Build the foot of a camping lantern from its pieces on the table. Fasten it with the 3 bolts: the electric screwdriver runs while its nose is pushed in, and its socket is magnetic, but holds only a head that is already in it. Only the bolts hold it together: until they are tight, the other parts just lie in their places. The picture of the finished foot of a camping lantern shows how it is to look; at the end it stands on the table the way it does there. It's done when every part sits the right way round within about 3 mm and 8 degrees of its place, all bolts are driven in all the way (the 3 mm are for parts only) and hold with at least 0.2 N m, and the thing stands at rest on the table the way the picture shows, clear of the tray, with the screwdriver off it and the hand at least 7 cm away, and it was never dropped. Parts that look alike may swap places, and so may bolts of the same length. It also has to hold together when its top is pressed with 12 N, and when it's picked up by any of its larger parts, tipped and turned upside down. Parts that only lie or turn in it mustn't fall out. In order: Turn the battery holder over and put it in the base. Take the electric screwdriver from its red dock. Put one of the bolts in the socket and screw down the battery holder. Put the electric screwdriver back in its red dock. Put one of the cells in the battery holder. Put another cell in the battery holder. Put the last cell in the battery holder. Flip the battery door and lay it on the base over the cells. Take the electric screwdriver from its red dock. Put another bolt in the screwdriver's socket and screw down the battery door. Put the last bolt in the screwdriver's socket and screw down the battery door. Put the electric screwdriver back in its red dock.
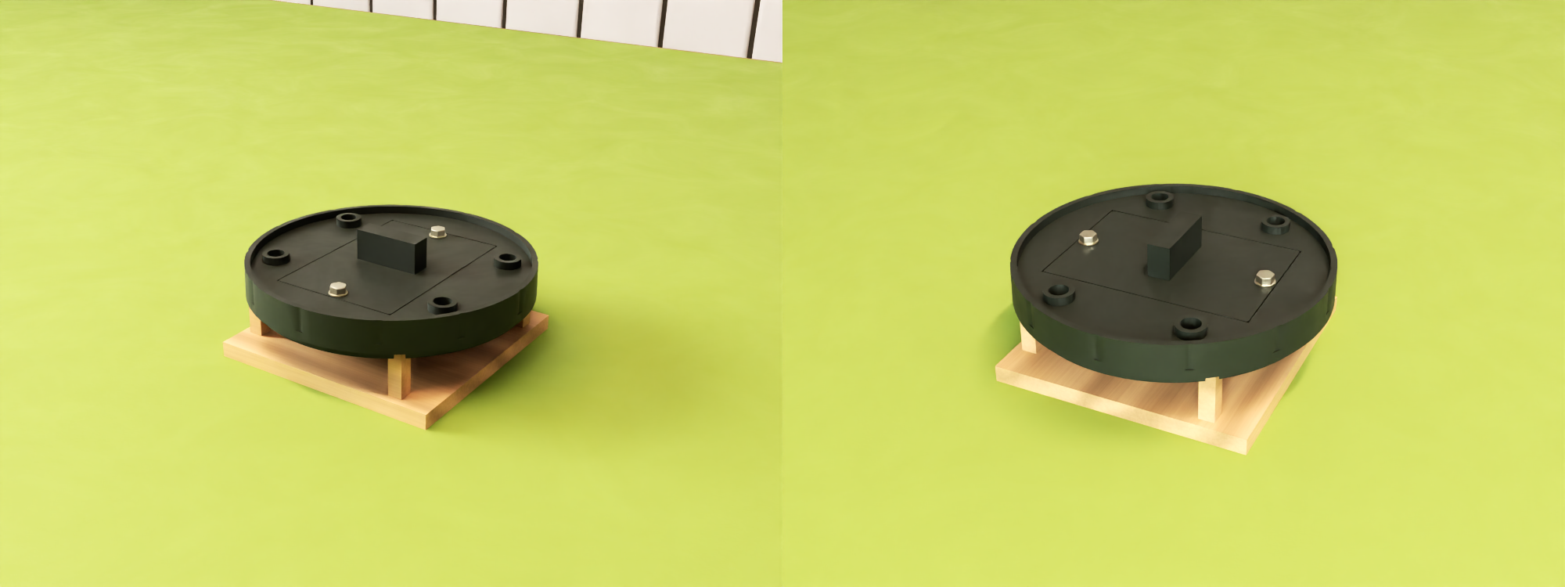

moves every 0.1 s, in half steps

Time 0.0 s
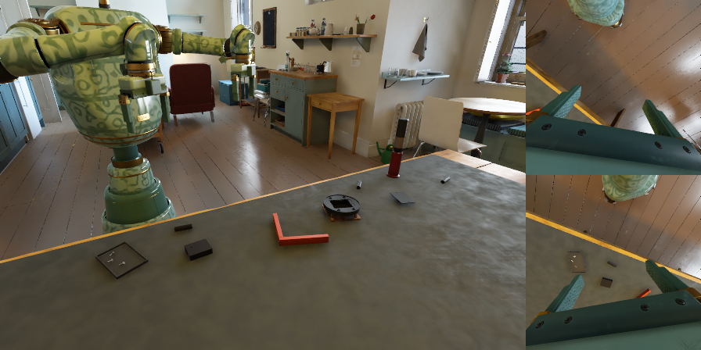C524 R420551447500600501548499588110e353507422 L478551553499600500547500588110e461507623

hold
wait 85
B502501499
B504503497
L500500500 B505505496
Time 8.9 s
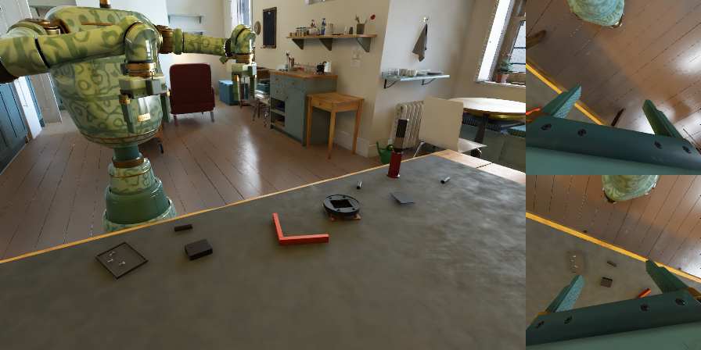C524 R421551447501600501548499587110e353507422 L479551553499600500548500588110e462507623

B506506494
R498498502 B508508493
B510509492
B512510491
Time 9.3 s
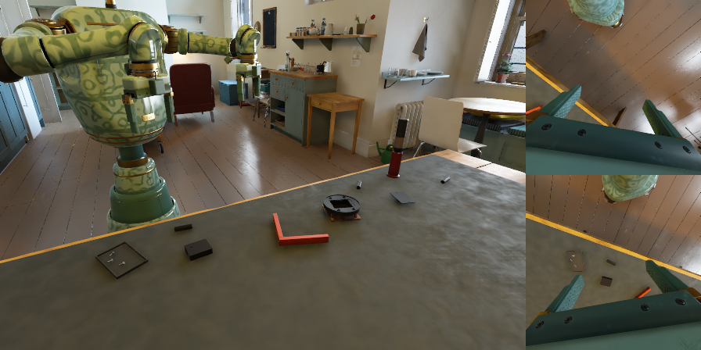C524 R423551447500600501550499586110e355507423 L484551551499600500549500587110e468507622

B513512489
B515514488
B517515487
B518515485
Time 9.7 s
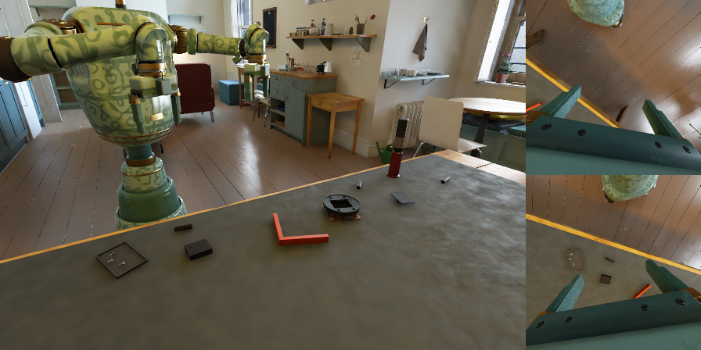C524 R428551446501600501553499584110e359507425 L493551548499600500553501585110e479507619

B519517484
B520518484
B521519483
B522520482
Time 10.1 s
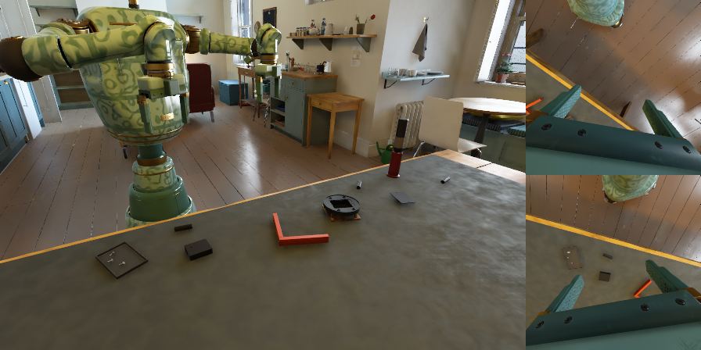C524 R434551445501600501558499582110e364507427 L504551544499600500557500582110e493507615

B524521481
B525521480
B526522479
B526524478
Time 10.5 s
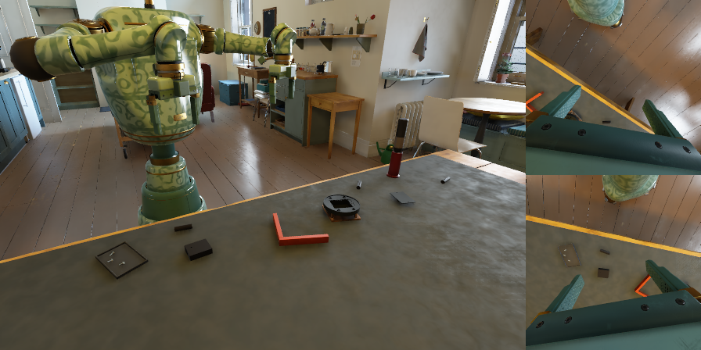C524 R441551442501600501563498578110e370507429 L517551537499600500562500579110e510507609

B527524478
B528524478
B528525477
B529525476
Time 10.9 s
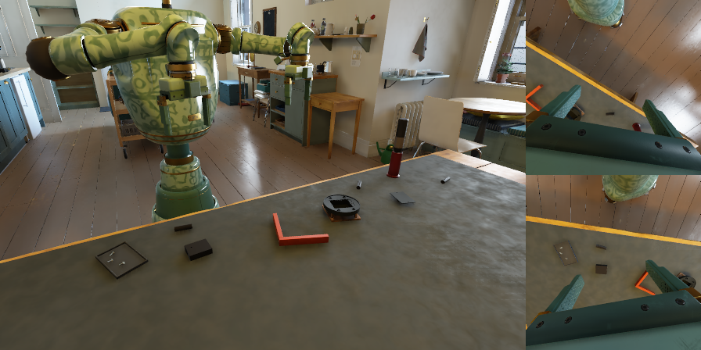C524 R449551440501600501568499573110e377507431 L531552529499600500567500574110e529507602

B529525477
B529526477
B529526476
B529525476
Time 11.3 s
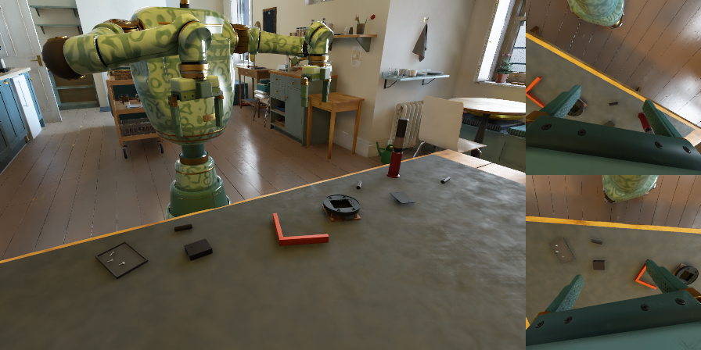C524 R457551436501600501573499568110e384507433 L545551519499600500572501569110e548507592

B529525477
B529525477
B529525477
B528525477
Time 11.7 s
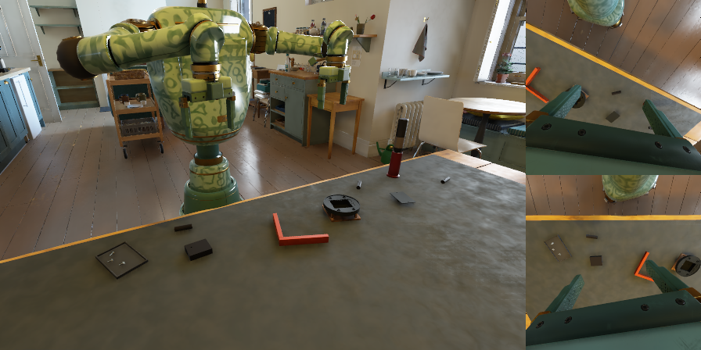C524 R464551432501600501577499563110e392507434 L558552509499600501577500564110e566507581

B527524478
B527523478
B526523479
B525523480
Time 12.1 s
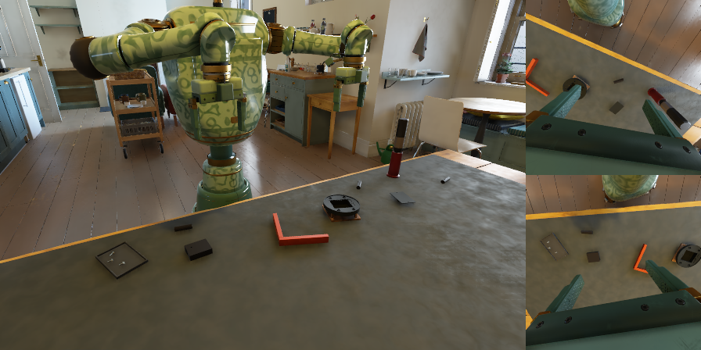C524 R471551428501600501581499558110e399507435 L570552498499600501581500559110e583507570

B524521480
B524520481
B523520482
B521519483
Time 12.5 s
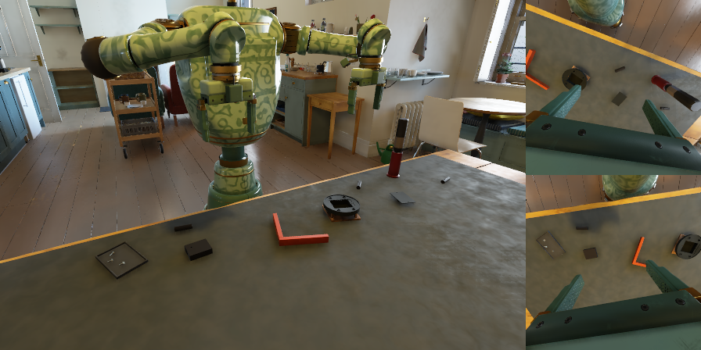C524 R476551424501600501585499553110e405507435 L579552488499600501584500554110e597507559

B520518484
B518516485
B517515486
B516514487
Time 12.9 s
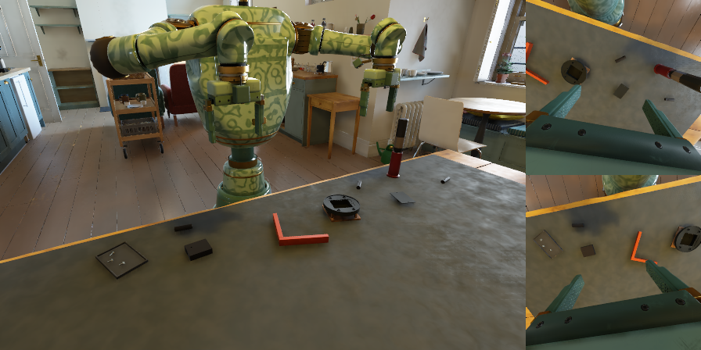C524 R481551421501600501587499550110e410507434 L586551481499600501586500551110e607507550

B514513488
B513512490
B511510491
B509508492
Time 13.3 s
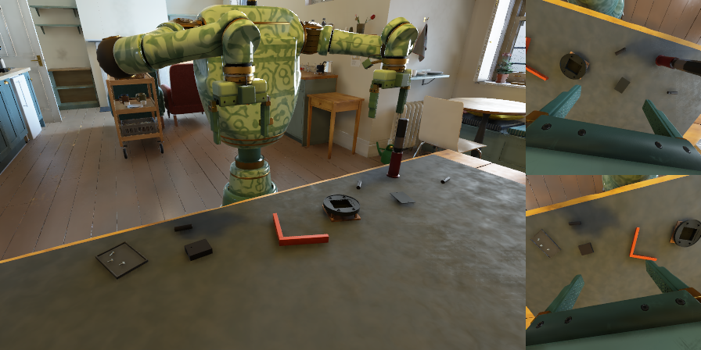C524 R484551419501600501588499547110e413507434 L591552475499600501588501548110e614507544

B508507494
B507506495
B505504496
B502502498
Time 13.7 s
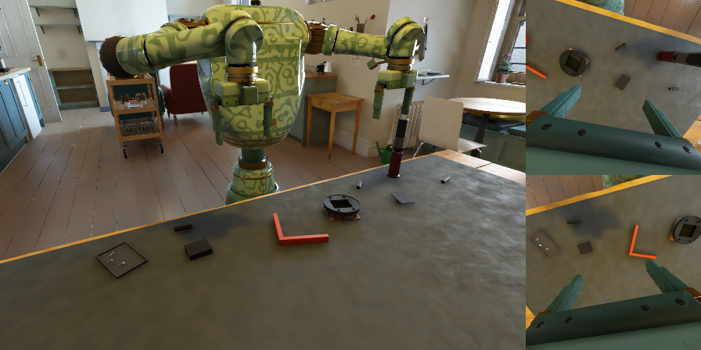C524 R485551417501600501589499546110e415507434 L593552472499600501588501547110e618507540

hold
L498498502
hold
hold
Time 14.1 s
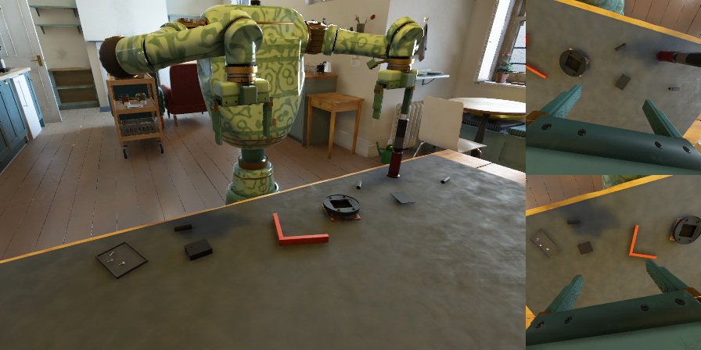C524 R485551417501600501589499546110e415507434 L593552473499600501588500547110e618507540

hold
hold
hold
hold
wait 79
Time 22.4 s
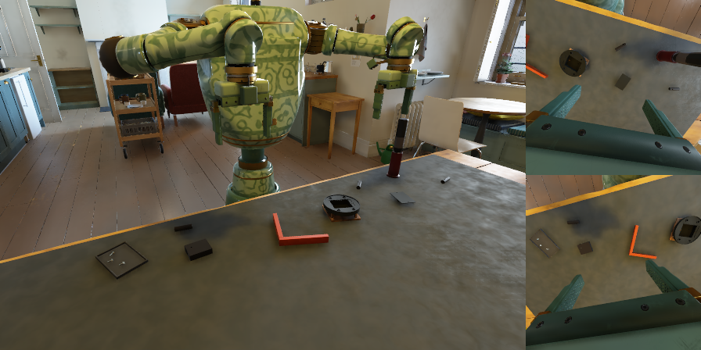C524 R485551417501600501589499546110e415507434 L593552473499600501588500547110e618507540

R500508500e498494498 L500508500e502496500
R500522500 L500522500e506496499
R500538500e495510491 L500538500
R500550500 L500550500e512524497
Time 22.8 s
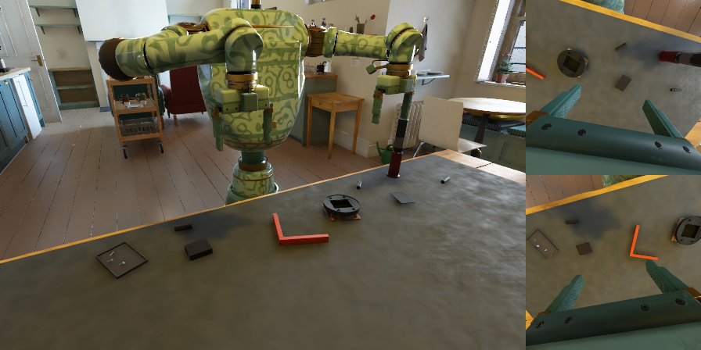C524 R485556417501600501589499546110e415508433 L593557473499600501589500547110e619508540

R500556498e496528486 L502556500e514528496
R498556500e496532486 L502554500500500500500e513534494
R498548502e496532486 L498550502e513536494
R498538502e496528486 L498538502e514528496
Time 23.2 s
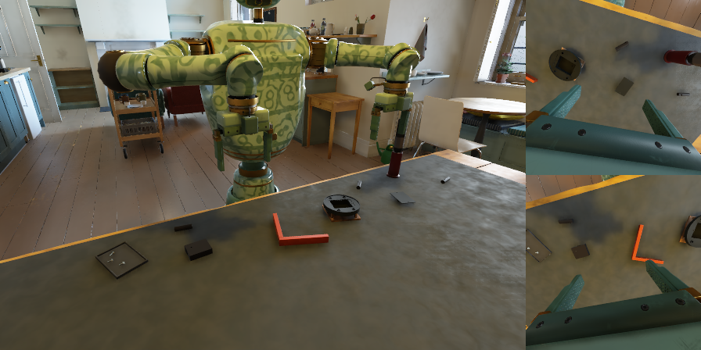C524 R485568417501600501589499546110e414515431 L593569472499600501589500547110e621515539

R498524502 L498524502
hold
L500498502
hold
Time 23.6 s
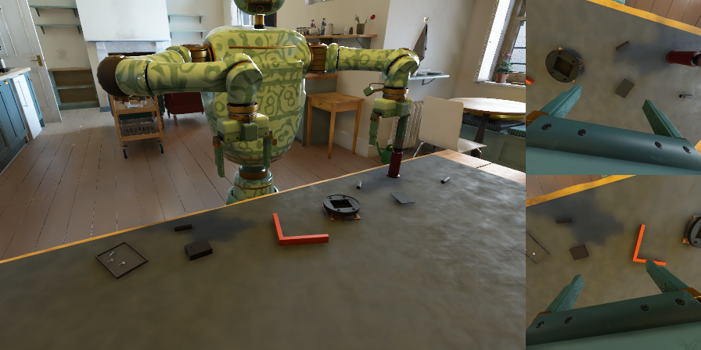C524 R485571417501600501589499546110e413517430 L593571473499600501589500547110e622517539

L500500500
hold
hold
hold
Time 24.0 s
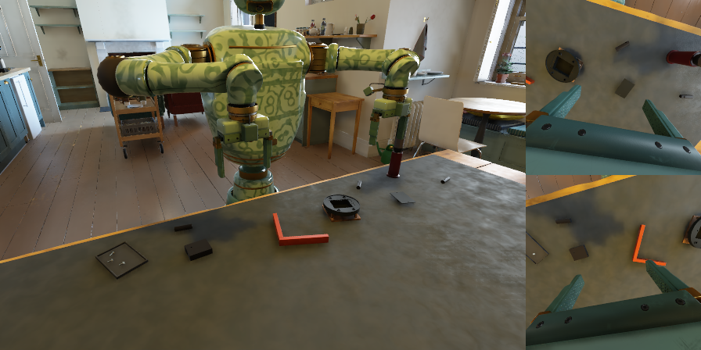C524 R485571417501600501589499546110e414517430 L593571473499600501588500547110e622517539

hold
hold
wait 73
R500498502500500500464
R498502500500496500500
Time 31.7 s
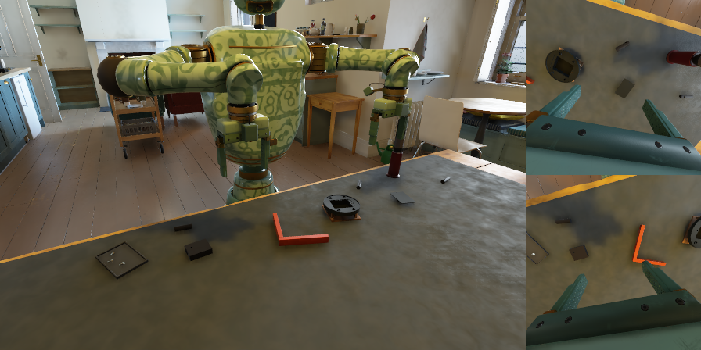C524 R485571417501600501589499546083e414517430 L593572473499600501588500547110e622517539

R496508500500492502500
R490516499499484504500
R485524496497474506500
R477534493497464510500
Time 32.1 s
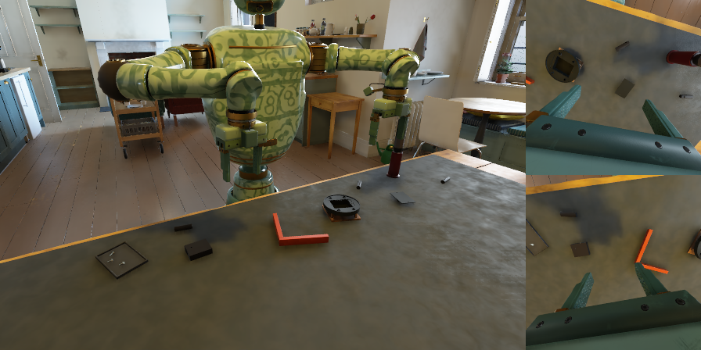C524 R482575417497600500581502559074e413519431 L593572473499600501588500547110e622517539

R469542490497454512500
R466548486498446514500
R464552484498444516500
R464554484498444518500
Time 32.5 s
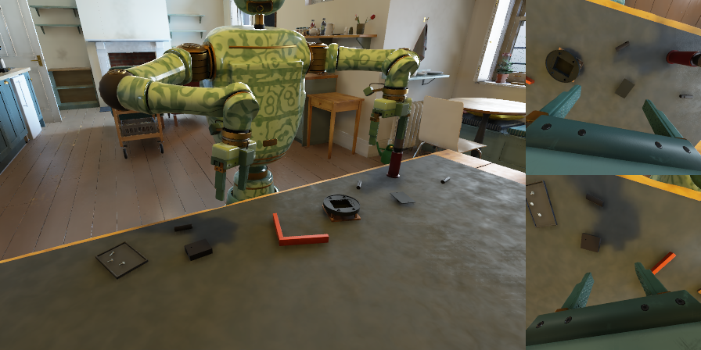C524 R475586413487599495551511586074e412525432 L593572473499600501588500547110e622517539

R464554484500444518500
R464554484502442518500
R464554484502442518500
R464552484504444520500
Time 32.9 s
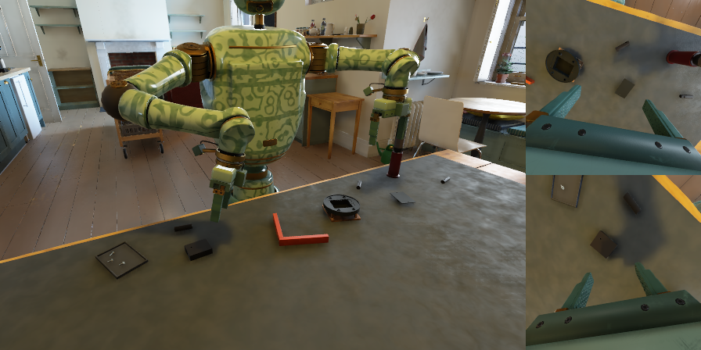C524 R467598410477597489508513599074e411531433 L593571473499600501588500547110e622517539

R462552483505444522500
R462550483507446521500
R460544485507448521500
R464534486506454519500
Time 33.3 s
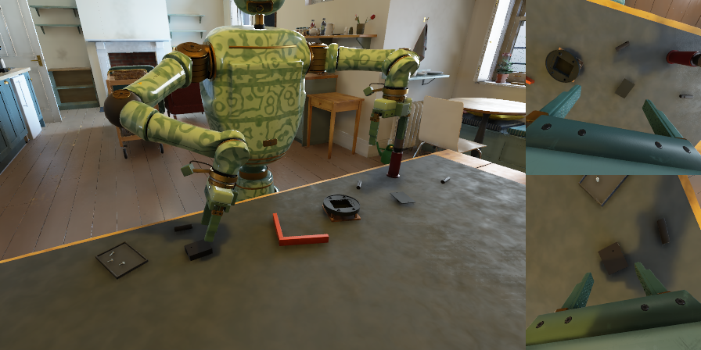C524 R459609406467593483468506594074e410537435 L593572473499600501588500547110e622517539

R468526488506462515500
R474518489505474511500
R483510494503484508500
R490504499500492504500
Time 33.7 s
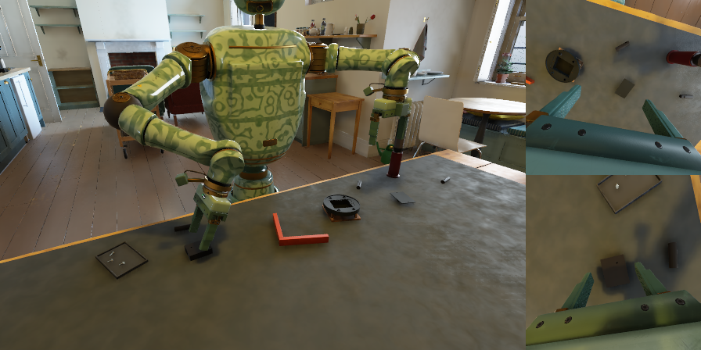C524 R454612404463591480451499587074e409539436 L593572473499600501588500547110e622517539

R496502500500496502500
hold
hold
hold
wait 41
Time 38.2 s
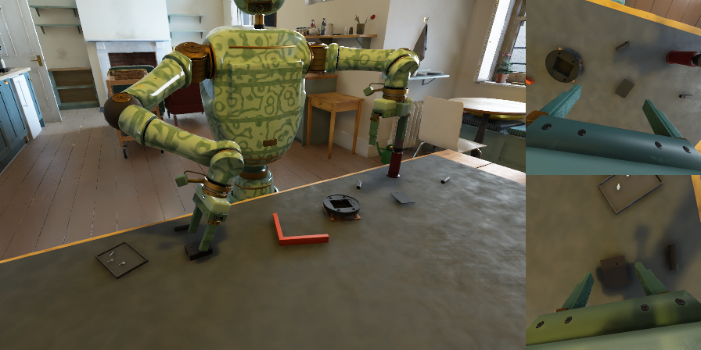C524 R454612404463591480450499587074e409539436 L593572473499600501588500547110e622517539

R500500500500500500487
R500504502
R500512504
R500518504
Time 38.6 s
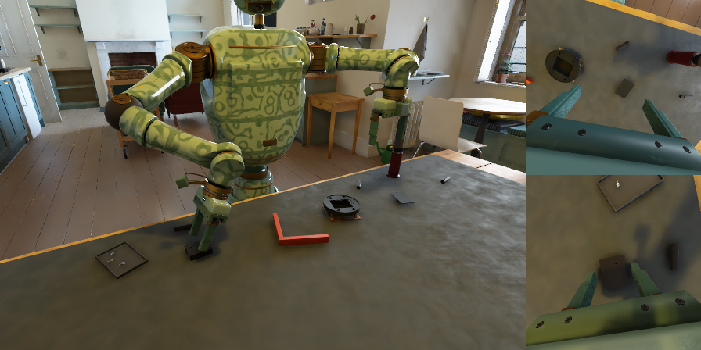C524 R454614404463591480450499587061e409540436 L593572473499600501588500547110e622517539

R502524502
R502522500
R500518502
R500512500
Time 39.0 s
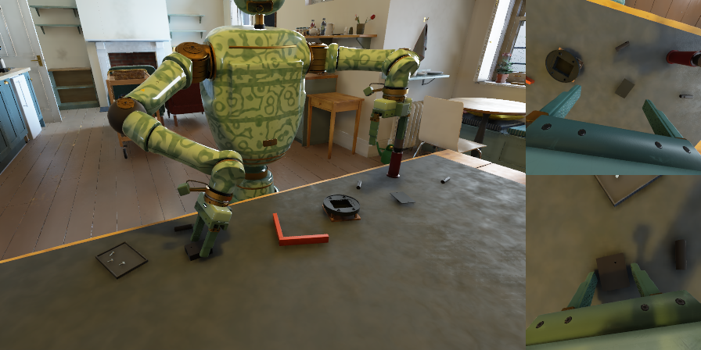C524 R454619404463591480450499587061e411542437 L593572473499600501588500547110e622517539

R500508500
hold
hold
R498500502500500500460
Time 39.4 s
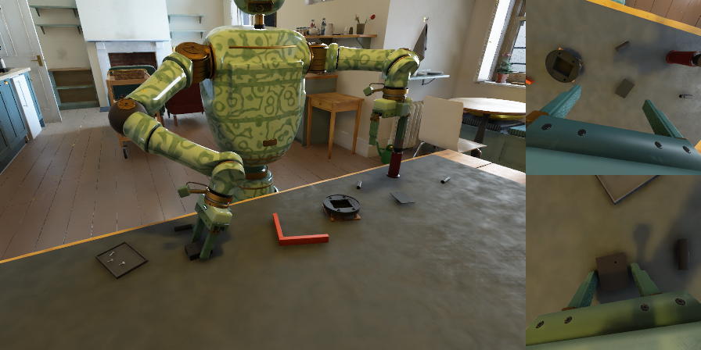C524 R454620404463591480450499587061e411542437 L593572473499600501588500547110e622517539

R498500502500500500460
R500498500500500500460
R500498500500500500490
R500498500498500500490
R500500500498500500490
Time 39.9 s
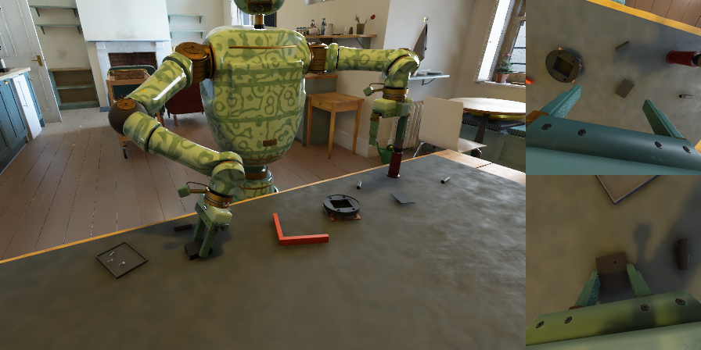C524 R454620404463591480450499587046e411543437 L593572473499600501588500547110e622517539

R500500502500500500500
hold
hold
R498498500
hold
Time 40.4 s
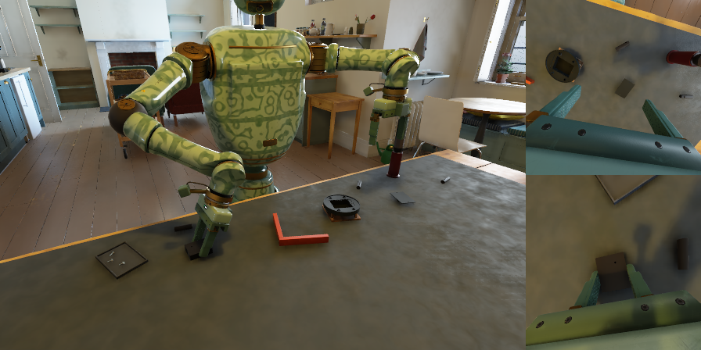C524 R454620404463590480450499587046e411543437 L593572473499600501588500547110e622517539

hold
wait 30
R502496500 L496500500498502502465
R502492502 L492500497497506504500
R506482503 L483500492493512507500
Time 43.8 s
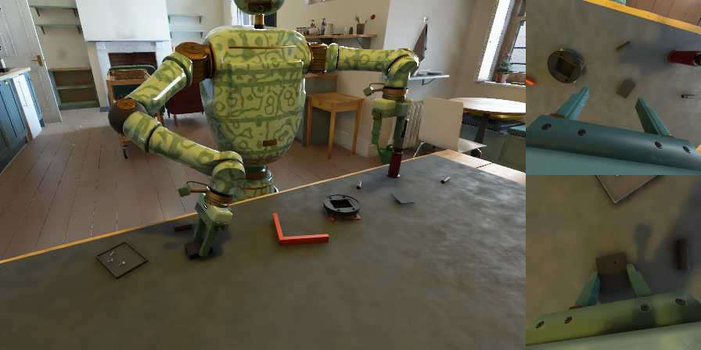C524 R454619404463590480450499587046e411542437 L592572472497600500589502545075e622518539

R511470505 L472500485487520512500
R517452508 L461502481484530518500
R526434517 L451502476479538525500
R535426522 L442500471475542527500
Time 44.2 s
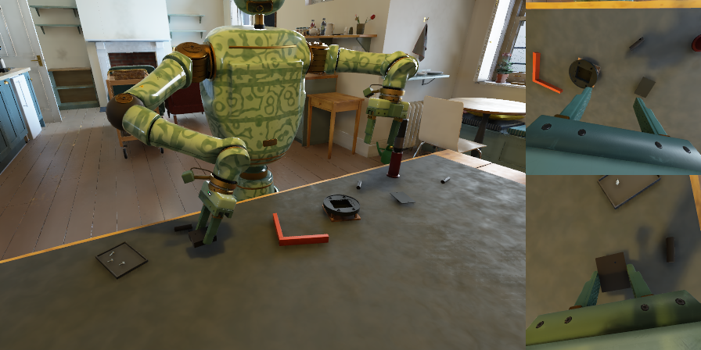C524 R458609406463591479450500587046e411538435 L584572468484598490595518524075e622522540

R545426525 L438498469473542527500
R554434526 L436498470469542526500
R564444530502500500500 L438498469465542526500
R569456534505502493500 L440498471463542525500
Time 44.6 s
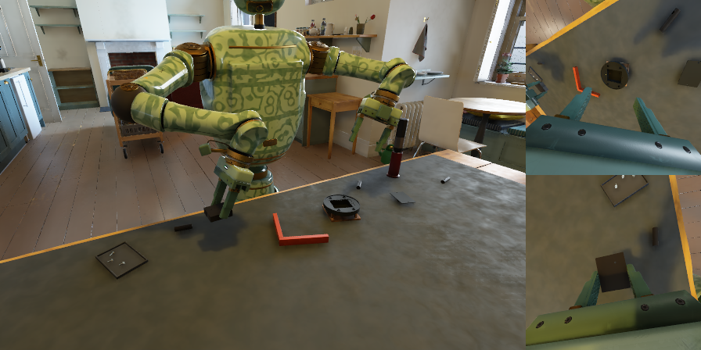C524 R470595412463591480450499587046e419532431 L570572461460589479592538487075e620531540

R569466534508502485500 L440498471461540523500
R564476532511500474500 L438498471456538522500
R560484531516500466500 L438498469454536522500
R554488530523502457500 L438496469454534520500
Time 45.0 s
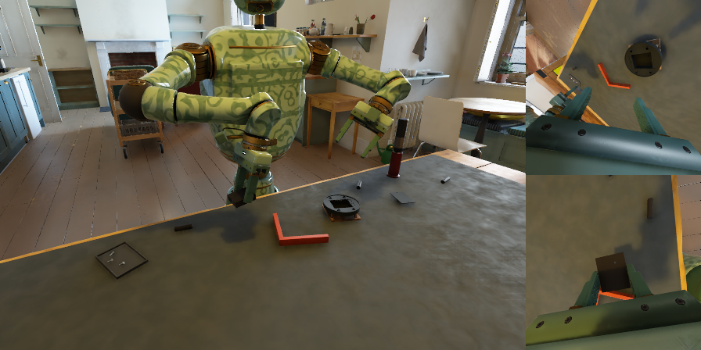C524 R484590419479597487451501587046e423531429 L557571454439573468576542450075e617542540

R550488526526502448500 L438496467452530518500
R548484526527502444500 L438494467448526519500
R548482526527502442500 L438496469446524517500
R550480526527502442500 L440498471448522517500
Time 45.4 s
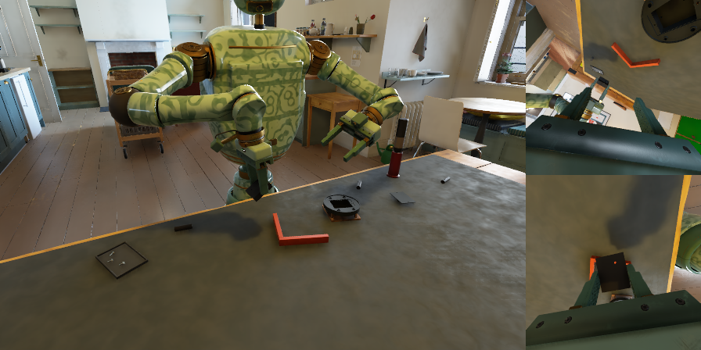C524 R494586425517598507453502588046e414536433 L544570447423550460557526422075e609555538

R547480524529502442500 L440498471453520514500
R547478522529502442500 L442500475459516511500
R545478521529500444500 L449502480469510510500
R545476521529500444500 L460504485479506507500
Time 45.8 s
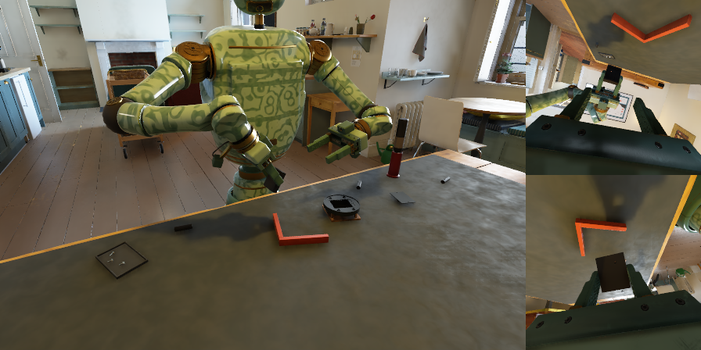C524 R505582430554580527454502589046e406543439 L532570442414531458545505411075e598567534

R545476521529502444500 L470502488488504503500
R541476521529502444500 L479502493494502501500
R541476519530502446500 L487502496
R536476516526502452500
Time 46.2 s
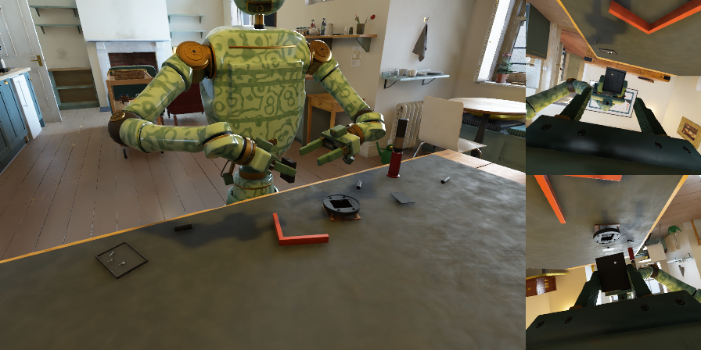C524 R514577434580545540455500589046e406553445 L527571440413527458544500410075e594570532

R530480514521502459500
R522486511516500470500 L500500502
R513492506512500480500
R508496503507502489500
